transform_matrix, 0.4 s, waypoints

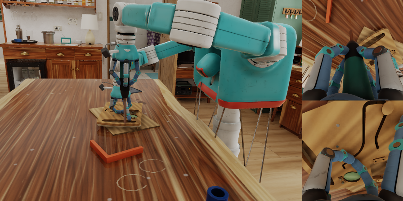R 479 -21 795, 0 0 -100, -93 -38 0, 0, tips 0 -5 111, 92 0 112, 0 6 111, -94 0 111. L 464 167 979, 0 -5 -100, 100 3 0, 21, tips 0 18 122, 17 0 122, 0 -16 122, -17 0 122. Base. Camera 477 953 1166, -12 -95 -30, -99 12 5
right matrix: 0.376 -0.926 -0.004 0.479 -0.926 -0.376 -0.001 -0.021 0.000 0.004 -1.000 0.795; gripper: 0.000; thumb: 0.000 -0.005 0.111; index: 0.092 0.000 0.112; middle: 0.000 0.006 0.111; ring: -0.094 0.000 0.111
left matrix: -0.029 1.000 -0.001 0.464 0.998 0.029 -0.047 0.167 -0.047 -0.002 -0.999 0.979; gripper: 0.021; thumb: 0.000 0.018 0.122; index: 0.017 0.000 0.122; middle: 0.000 -0.016 0.122; ring: -0.017 0.000 0.122
base: 0.000 0.000 0.000

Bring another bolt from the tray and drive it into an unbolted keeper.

right matrix: 0.376 -0.926 -0.003 0.479 -0.926 -0.376 -0.001 -0.021 0.000 0.003 -1.000 0.795; gripper: 0.004; thumb: 0.000 -0.008 0.111; index: 0.095 0.000 0.109; middle: 0.000 0.009 0.111; ring: -0.096 0.000 0.109
left matrix: -0.030 1.000 -0.001 0.464 0.999 0.029 -0.046 0.167 -0.046 -0.003 -0.999 0.980; gripper: 0.006; thumb: 0.001 -0.008 0.105; index: -0.016 0.001 0.099; middle: 0.003 0.019 0.096; ring: 0.023 0.001 0.082
